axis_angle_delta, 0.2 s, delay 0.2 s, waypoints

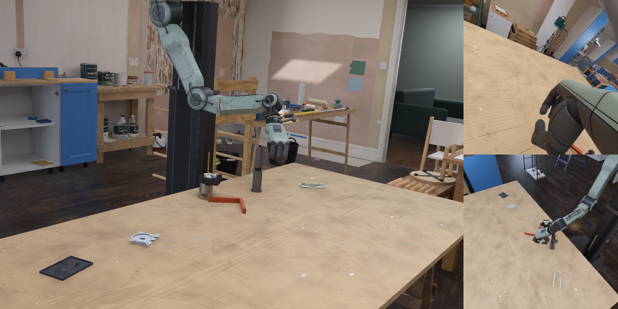R 25 634 143, 1 0 -100, 67 74 1, 4, tips 22 40 128, 24 73 130, 8 52 90, -14 48 80. Base. Camera 1690 1717 615, -76 -61 -22, -63 77 7

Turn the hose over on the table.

position: 0.0 0.0 0.0; rotation: 0.19 -0.78 0.59 0.4; gripper: 0.4; thumb: 0.0 0.0 0.0; index: 0.0 0.0 0.0; middle: 0.0 0.0 0.0; ring: 0.0 0.0 0.0
base: -11.2 0.0 0.2
